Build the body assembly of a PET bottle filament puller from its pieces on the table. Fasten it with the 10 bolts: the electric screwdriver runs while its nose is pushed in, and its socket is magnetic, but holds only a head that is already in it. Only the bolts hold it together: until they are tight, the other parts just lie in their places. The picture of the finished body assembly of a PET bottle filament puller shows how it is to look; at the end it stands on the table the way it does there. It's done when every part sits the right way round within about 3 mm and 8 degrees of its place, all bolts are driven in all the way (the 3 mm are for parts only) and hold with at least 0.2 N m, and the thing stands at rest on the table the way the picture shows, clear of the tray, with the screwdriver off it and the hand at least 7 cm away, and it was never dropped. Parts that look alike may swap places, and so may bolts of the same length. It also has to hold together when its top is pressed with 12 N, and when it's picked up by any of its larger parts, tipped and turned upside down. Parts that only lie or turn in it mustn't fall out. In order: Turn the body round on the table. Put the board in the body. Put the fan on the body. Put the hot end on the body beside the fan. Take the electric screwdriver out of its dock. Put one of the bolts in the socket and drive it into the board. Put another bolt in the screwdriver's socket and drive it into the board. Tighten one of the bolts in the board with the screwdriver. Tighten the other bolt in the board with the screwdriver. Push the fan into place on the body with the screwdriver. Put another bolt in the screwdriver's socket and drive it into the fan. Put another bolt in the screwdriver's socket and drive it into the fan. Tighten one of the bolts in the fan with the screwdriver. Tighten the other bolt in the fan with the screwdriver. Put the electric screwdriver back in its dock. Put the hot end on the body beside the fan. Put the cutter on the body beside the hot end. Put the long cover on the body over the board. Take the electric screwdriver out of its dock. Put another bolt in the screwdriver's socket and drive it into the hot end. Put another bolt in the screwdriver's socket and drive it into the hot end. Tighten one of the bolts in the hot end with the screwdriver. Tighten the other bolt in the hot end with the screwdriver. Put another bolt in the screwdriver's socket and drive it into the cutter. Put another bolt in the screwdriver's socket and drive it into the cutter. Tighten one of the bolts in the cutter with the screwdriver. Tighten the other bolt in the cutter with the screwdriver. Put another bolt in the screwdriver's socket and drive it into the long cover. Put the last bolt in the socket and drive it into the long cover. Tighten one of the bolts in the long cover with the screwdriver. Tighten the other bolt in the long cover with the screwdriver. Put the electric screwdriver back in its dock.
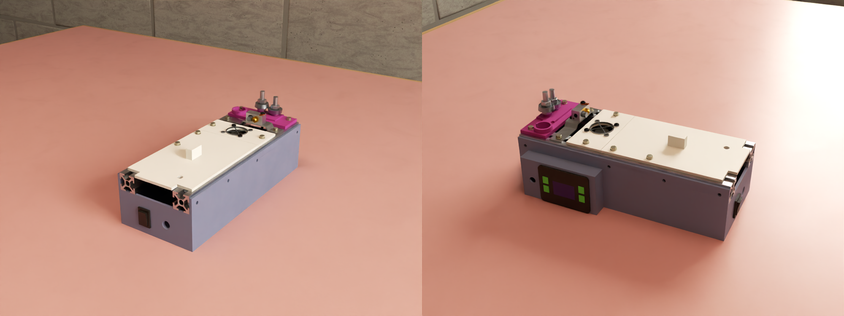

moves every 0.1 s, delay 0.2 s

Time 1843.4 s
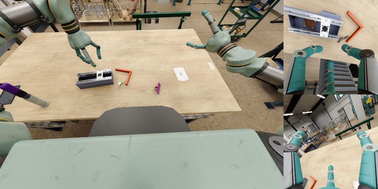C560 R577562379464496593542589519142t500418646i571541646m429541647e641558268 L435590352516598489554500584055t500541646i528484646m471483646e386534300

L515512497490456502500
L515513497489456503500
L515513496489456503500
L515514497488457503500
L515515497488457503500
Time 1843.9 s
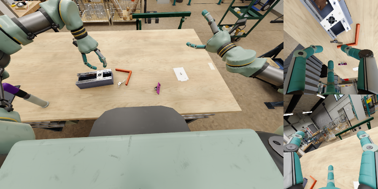C561 R580563379465496594542589519142t500418646i571541646m429541647e642559268 L444597353520597486489516598053t500539646i528484646m472484646e389542305

L515516498488457504500
L515517497487457504500
L515518497487457504500
L515519497486458505500
L515520497486458505500
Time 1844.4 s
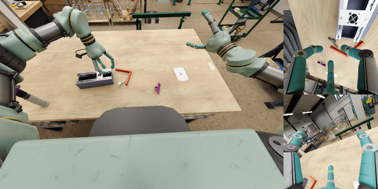C561 R580563379465496594542589519142t500418646i571541646m429541647e642559267 L451604352525595483429530564053t500539646i528484646m472484646e392550307

L515522498485458505500
L515524498485458505500
L514524498485460505500
L513522497487463505500
L511519497489469504500
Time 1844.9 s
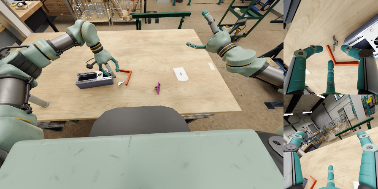C561 R580563379465496594542589519142t500418646i571541646m429541647e642559267 L459614352530593480405530499053t500539646i528484646m472484646e396560309

L507514498492477503500
L504509498494485502500
hold
hold
L500499499
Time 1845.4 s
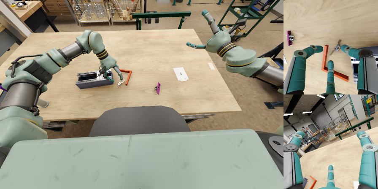C561 R579563379465496594542589519142t500418646i571541646m429541647e642559267 L463622351534592479414521453053t500539646i528484646m472484646e399568309

hold
hold
L499499499
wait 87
L499502499i497502500m502501500
L498509498
L498517498500501500500
L498522498i498501500m501501500
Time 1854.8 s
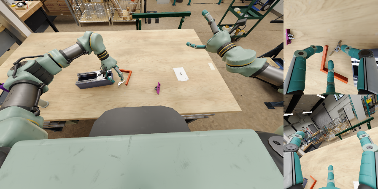C561 R580563379465496594542589519142t500418646i571541646m429541647e642559267 L464623351534592478415520451052t500539646i527485646m473484646e399568309

L498523498t500499500
L498521498
L498517498m501501500
L499514498i499500500
L499510498t500499500
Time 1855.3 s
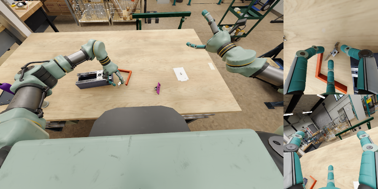C561 R580563379465496594542589519142t500418646i571541646m429541647e642559267 L463633351533592478414520452048t500538646i525486646m474485646e400573308

Lm501500500
L499501499
hold
Li499501500
hold
L500500499501501500500
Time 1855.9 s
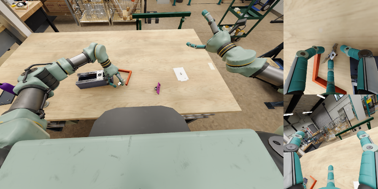C561 R580563379465496594542589519142t500418646i571541646m429541647e642559268 L463637350533592478414519452046t500537646i523486646m476486646e400575308

Lt500499500
Lm501501500
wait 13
Lt500498500i498501499m502501499
hold
Lt500498500
Lt500498500i498501500
hold
Lm501501500
Lt500498500
Lm501501500
Li499501500m501501500
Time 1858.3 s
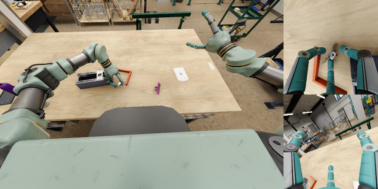C561 R580563379465496594542589519142t500418646i571541646m429541647e642559268 L463637350533592478414519453038t500534646i520489645m479488645e400575308

L499499499t500499500m501501500
Lt500499500i499501500m501500500
Lt500499500i499500500m501500500
Lt500499500i499500500m501500500
Lt500499500m501501500
Li499501500m501501500
Lt500499500m501501500
Li499501500m501501500
Lt500499500m501501500
Lt500499500i499500500m501501500
Lm502501500
Lt500499500i499500500
hold
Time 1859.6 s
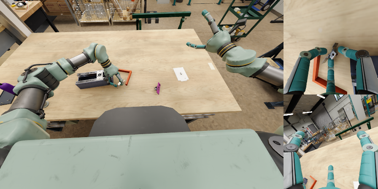C561 R580563379465496594542589519142t500418646i571541646m429541647e642559267 L463637350533592478414520453031t500530646i517490645m482490645e400575308

Lt500499500
Lt500499500m501500500
hold
Lt500499500
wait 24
Li498501500m501501500
hold
Lt500499500
Li499501500m501501500
Lt500499500i499501500m501501500
Lt500499500
Li499501500m501501500
Lt500499500m502501500
Lt500499500
Li499500500
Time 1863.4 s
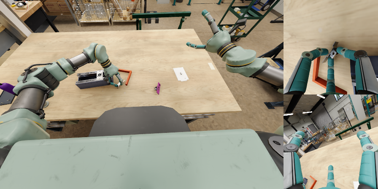C561 R580563379465496594542589519142t500418646i571541646m429541647e642559267 L463637350533592478414520453024t500527646i514492645m484491646e400575308

Lt500499500
Lt500498500i499501500
Li499501500m502501499
hold
Li499501500m502502499
hold
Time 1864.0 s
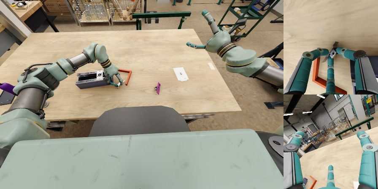C561 R580563379465496594542589519142t500418646i571541646m429541647e642559267 L463637350533592478414520453022t500526646i513493645m485491646e400575308

Lt500498500
Li499500500
hold
Lt500498499
Lm502502499
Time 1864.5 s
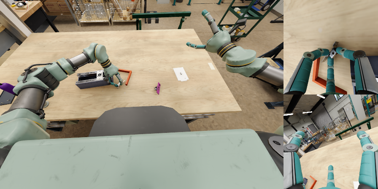C561 R580563379465496594542589519142t500418646i571541646m429541647e642559267 L463637350533592478414520453021t500525646i512494645m486491646e400575308

hold
hold
hold
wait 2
Lm502503500
hold
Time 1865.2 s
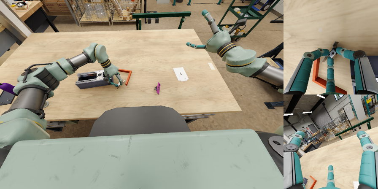C561 R580563379465496594542589519142t500418646i571541646m429541647e642559267 L463637350533592478414520453020t500525646i511493645m486491646e400575308

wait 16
Lt500497500
Lm501504499
hold
Lt500498499
hold
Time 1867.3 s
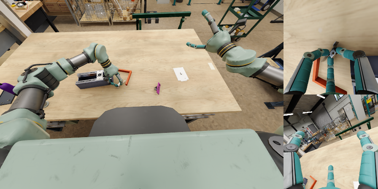C561 R580563379465496594542589519142t500418646i571541646m429541647e642559267 L463637350533592478414520453020t500525647i511493645m487491647e400575308

hold
Lm501503498
hold
hold
hold
hold
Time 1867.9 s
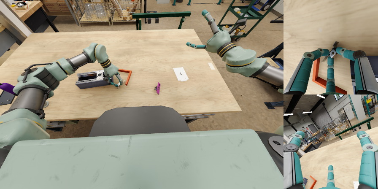C561 R580563379465496594542589519142t500418646i571541646m429541647e642559267 L463637350533592478414520453020t500525646i511493645m486492646e400575308

hold
hold
hold
hold
hold
hold
hold
hold
hold
hold
hold
Lm501503499
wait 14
Lt500497499m501502500
hold
hold
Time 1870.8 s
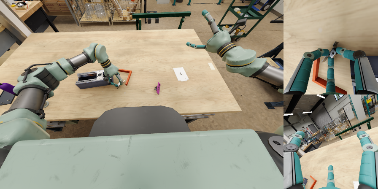C561 R580563379465496594542589519142t500418646i571541646m429541647e642559267 L463637350533592478414520453020t500525646i511493645m486492646e400575308

Lm502503499
hold
hold
Lm502502499
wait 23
L500498499
L500494499
L500491499
L499491499
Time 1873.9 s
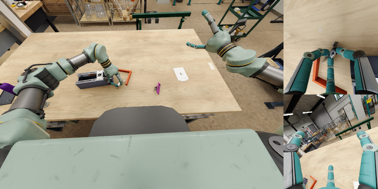C561 R580563379465496594542589519142t500418646i571541646m429541647e642559267 L463637350533592478414520453020t500525646i511493645m486491646e400575308

hold
hold
hold
hold
hold
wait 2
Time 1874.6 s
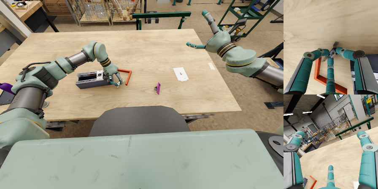C561 R580563379465496594542589519142t500418646i571541646m429541647e642559267 L463635350533592478414520453020t500525646i511493645m486491646e400574308

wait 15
Lm502503498
hold
hold
Lm502503499
hold
hold
hold
